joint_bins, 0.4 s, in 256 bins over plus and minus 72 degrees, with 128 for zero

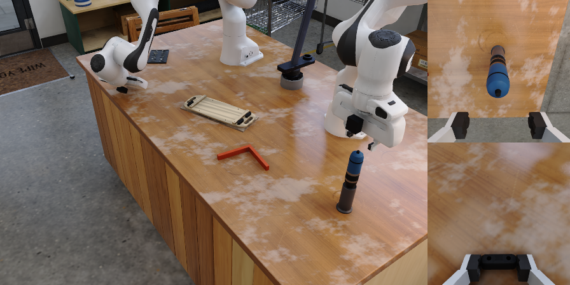R joints 1 51 4 90 -24 81 -17, 606 -384 18, -58 -40 -71, -57 82 0, 36. L joints 20 -27 -62 143 -30 55 -21, 381 660 263, 0 1 -100, 1 100 1, 62. Camera 1172 1180 917, -43 -67 -60, -84 55 -2

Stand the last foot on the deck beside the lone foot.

130 132 127 122 127 135 128 162 128 128 128 128 128 128 128 198
